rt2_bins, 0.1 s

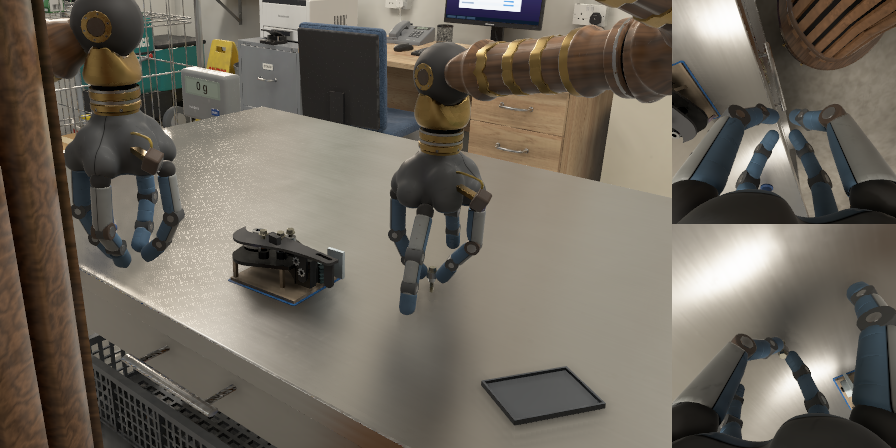R 551 -375 38, 0 0 -100, 25 97 0, 11, tips 0 -15 179, 116 0 177, 0 16 179, -116 0 177. L 404 15 108, 0 0 -100, -100 3 0, 29, tips 0 24 179, 24 0 179, 0 -24 179, -23 1 179. Base. Camera -404 -375 488, 92 14 -37, 15 -99 1

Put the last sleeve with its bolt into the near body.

0 127 128 132 128 128 128 255 128 128 128 128 128 128 128 128 128 128 128 128 128 128 128 128 128 128 218 128 128 128 128 128 128 128 128 128 128 128 128 128 128 128
